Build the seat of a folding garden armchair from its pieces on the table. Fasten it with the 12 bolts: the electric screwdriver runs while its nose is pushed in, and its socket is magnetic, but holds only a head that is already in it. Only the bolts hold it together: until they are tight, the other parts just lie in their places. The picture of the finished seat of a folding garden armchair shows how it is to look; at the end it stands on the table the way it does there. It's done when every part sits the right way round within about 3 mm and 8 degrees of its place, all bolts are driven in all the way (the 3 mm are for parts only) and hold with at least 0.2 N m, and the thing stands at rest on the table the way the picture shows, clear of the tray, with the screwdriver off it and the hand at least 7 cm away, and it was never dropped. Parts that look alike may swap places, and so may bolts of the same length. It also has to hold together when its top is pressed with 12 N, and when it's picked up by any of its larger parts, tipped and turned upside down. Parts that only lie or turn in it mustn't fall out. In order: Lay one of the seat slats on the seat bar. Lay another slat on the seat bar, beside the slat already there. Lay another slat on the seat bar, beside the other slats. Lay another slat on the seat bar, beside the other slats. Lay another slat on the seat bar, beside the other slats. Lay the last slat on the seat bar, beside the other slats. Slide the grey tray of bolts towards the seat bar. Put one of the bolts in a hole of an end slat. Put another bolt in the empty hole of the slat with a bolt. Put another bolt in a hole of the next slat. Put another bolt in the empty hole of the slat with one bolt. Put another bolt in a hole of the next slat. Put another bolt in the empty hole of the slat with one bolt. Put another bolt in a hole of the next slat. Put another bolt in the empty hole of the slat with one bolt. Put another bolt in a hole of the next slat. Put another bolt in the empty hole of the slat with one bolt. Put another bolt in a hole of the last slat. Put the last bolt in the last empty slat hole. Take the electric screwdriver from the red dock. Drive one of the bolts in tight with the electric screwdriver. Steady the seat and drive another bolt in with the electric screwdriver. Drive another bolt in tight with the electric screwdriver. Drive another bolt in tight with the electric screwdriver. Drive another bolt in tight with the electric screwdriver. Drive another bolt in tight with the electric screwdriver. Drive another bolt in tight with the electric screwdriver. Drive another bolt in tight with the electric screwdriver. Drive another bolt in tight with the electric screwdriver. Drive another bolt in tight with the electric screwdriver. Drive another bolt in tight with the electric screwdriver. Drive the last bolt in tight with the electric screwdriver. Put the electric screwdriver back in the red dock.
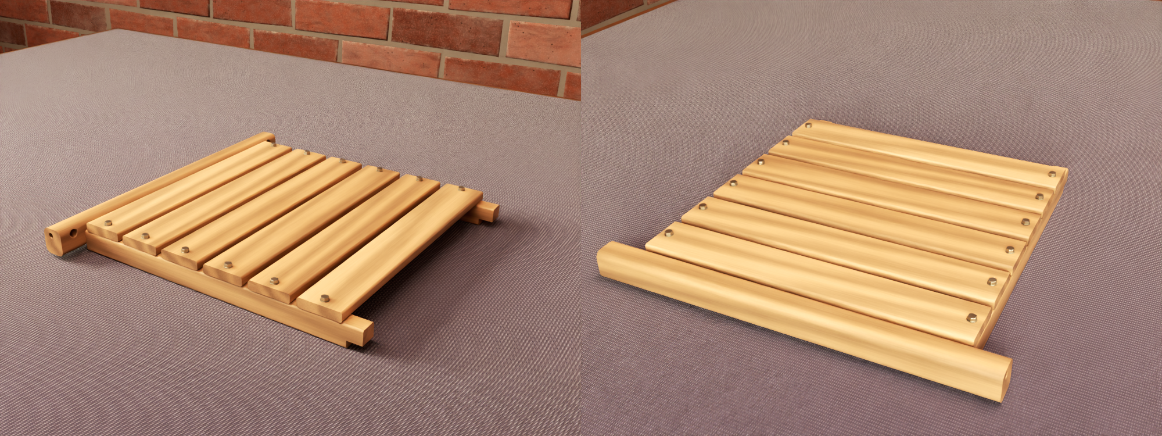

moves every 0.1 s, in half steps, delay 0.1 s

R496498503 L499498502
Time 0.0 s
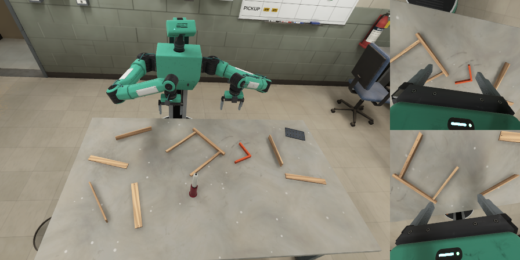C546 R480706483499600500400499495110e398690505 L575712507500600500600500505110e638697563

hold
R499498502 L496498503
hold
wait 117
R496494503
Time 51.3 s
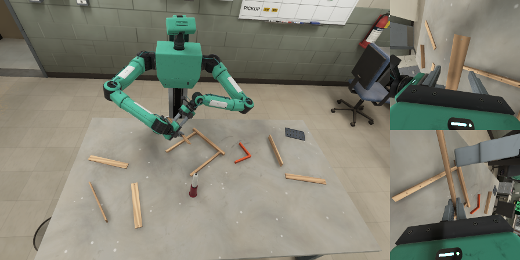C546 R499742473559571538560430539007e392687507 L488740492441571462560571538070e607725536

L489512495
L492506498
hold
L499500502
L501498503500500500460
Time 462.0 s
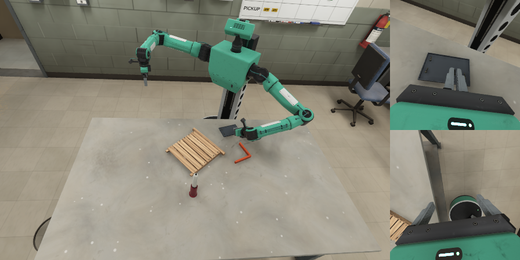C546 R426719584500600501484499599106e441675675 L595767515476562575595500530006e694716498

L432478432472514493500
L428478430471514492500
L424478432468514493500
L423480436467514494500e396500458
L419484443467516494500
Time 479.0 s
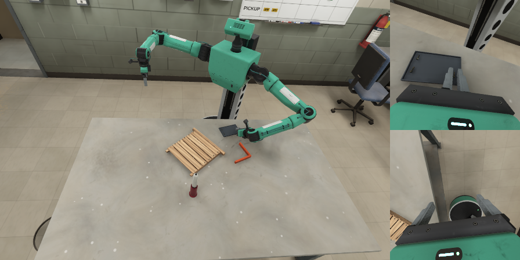C546 R426719584500600501484499599106e441674675 L604773522477556580596500528011e702712503

hold
hold
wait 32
L502498501
L504496497
L505494489
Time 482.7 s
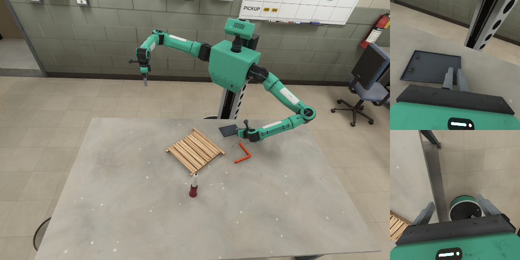C546 R426719584500600501484499599106e441674675 L604773521477556579596500528011e702712503

L505492480
L506492479499500502523
L506494483
L505496489
L502498496
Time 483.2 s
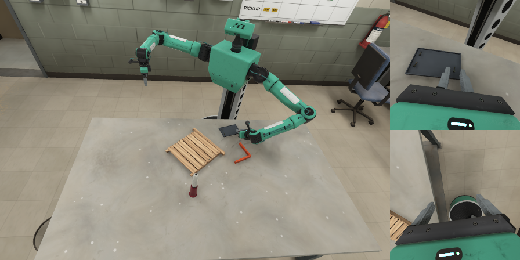C546 R426719584500600501484499599106e441674675 L606772517476556579596501528034e702711503

hold
hold
hold
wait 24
L501500503500500500477
L498500508
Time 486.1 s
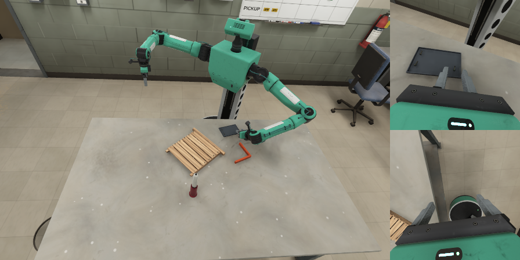C546 R426719584500600501484499599106e441674675 L606772517476556579596500528012e702711503

L497502514
L496504521501500498500
L495504522
L496504521
L499502515
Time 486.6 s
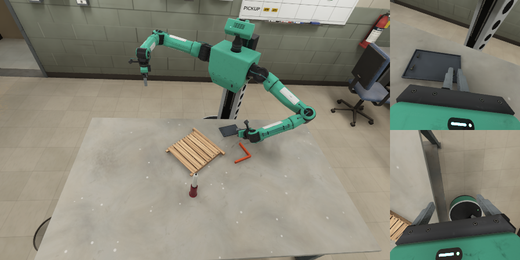C546 R426719584500600501484499599106e441674675 L604773522477556580596499528011e702712503

L500500509
hold
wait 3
L500502500
L500504500
L500506500
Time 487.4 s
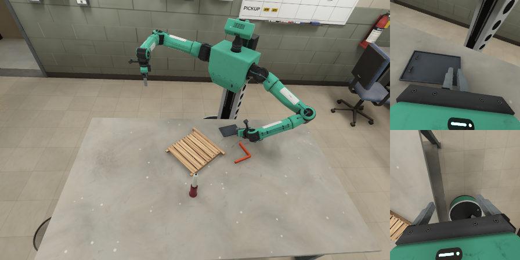C546 R426719584500600501484499599106e441674675 L604774522477556580596500528011e702712503

L500508500
L500508500
L501508503
L501508503
L502508501
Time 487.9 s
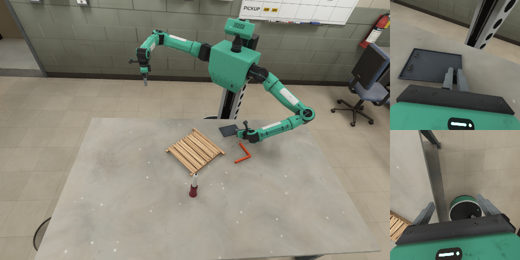C546 R426719584500600501484499599106e441674675 L604776522477556580596499528011e701714503

L502506501
L502504501
L502498501
hold
hold
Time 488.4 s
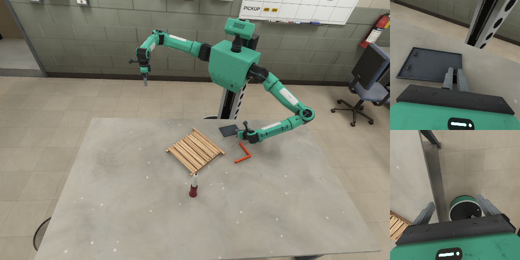C546 R426719584500600501484499599106e441674675 L604776522477556580596500528011e701714503

hold
hold
L499500502500500500489
hold
L502498501
hold
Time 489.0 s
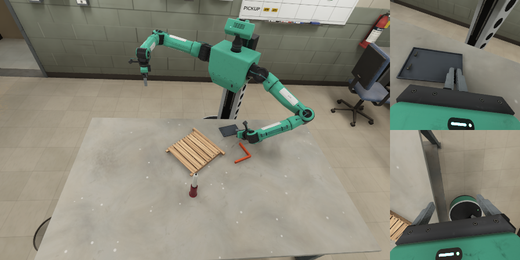C546 R426719584500600501484499599106e441674675 L604776522477556580596499528006e701714503

hold
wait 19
L501492503
L502482501
L500472500
L499466493494504499500
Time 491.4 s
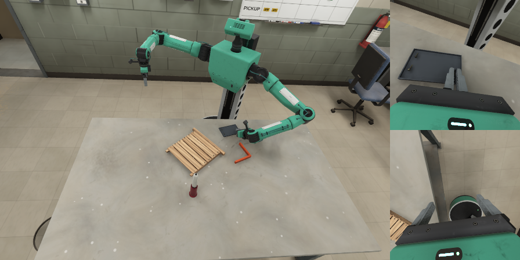C546 R426719584500600501484499599106e441674675 L604772522477556579596500528006e701712503

L497464476484510496500
L494468454472518493500
L492472433462526492500
L490476419452532493500
L488480409445536497500
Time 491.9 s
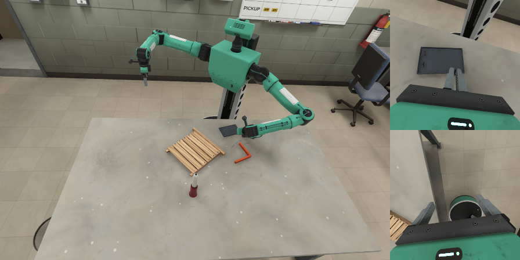C546 R426719584500600501484499599106e441674675 L602765505496581559600500506006e695712498

L485482402442538500500
L481482401443538502500
L474482401447538507500
L466484404457540510500
L456490410469544509500e448504474
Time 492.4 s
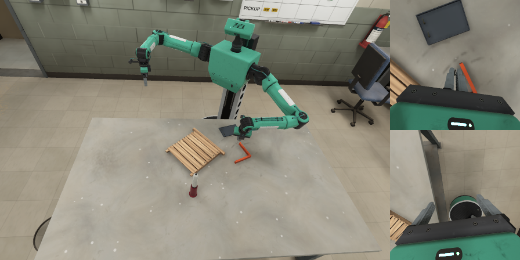C546 R426719584500600501484499599106e441674675 L596761481505598520597500474006e684713491

L446496416478546507500
L436500418485548508500
L428502421487550507500
L427502423490552506500
L429502423492552507500
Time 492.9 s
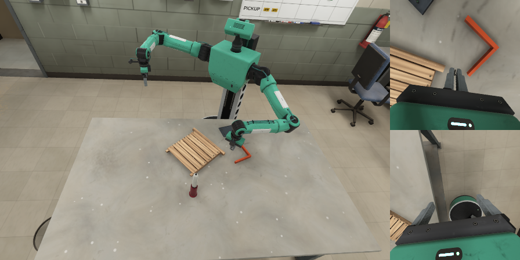C546 R426719584500600501484499599106e441674675 L576760456503600504573500431006e665716484

L426500429490550511500
L417500438487548516500e433496486
L410500448486546522500
L402500455486546527500
L398502462487546529500
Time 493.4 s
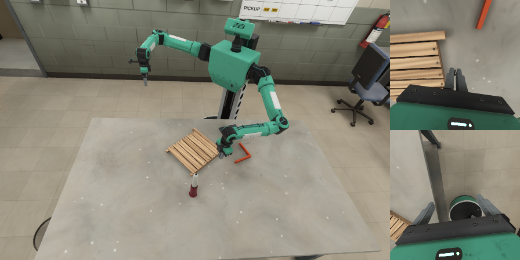C546 R426719584500600501484500599106e441674675 L552760441486599496536501407006e647716480

L398502462490544533500
L407506466493540532500
L421512474495534527500
L442518482496526521500
L464522491497516514500
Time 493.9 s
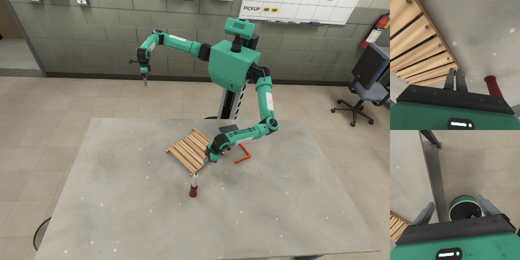C546 R426719584500600501484499599106e441674675 L532763434464593499507502400006e633720481

L483522498498508508500
L495516502
L499508502
hold
L502500501
